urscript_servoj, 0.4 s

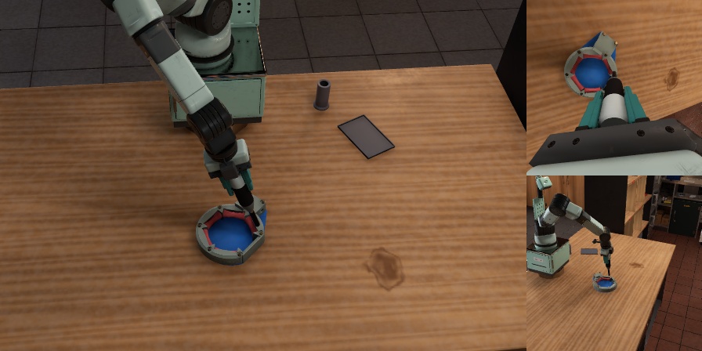R joints 42 47 55 113 -33 39 28, 444 23 202, 0 29 -96, -1 96 29, 36. Camera 1486 -98 1429, -65 11 -75, 12 99 4
servoj([0.7316, 0.8288, 0.9564, 1.9723, -0.5788, 0.6770, 0.4858])
rq_move(158)

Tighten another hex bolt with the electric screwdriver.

servoj([0.4836, 0.6186, 0.8202, 2.1126, -0.6596, 0.6574, 0.7628])
rq_move(185)
